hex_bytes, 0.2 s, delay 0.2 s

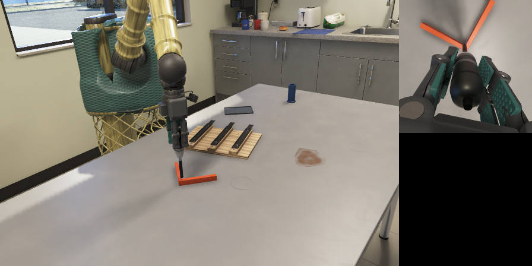R -97 446 919, -1 100 -2, 37 -2 -93, 33. Base. Camera 1374, -3 42 91, 100 6 0

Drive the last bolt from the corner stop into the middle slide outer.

8307CF781801807769CAC800800800
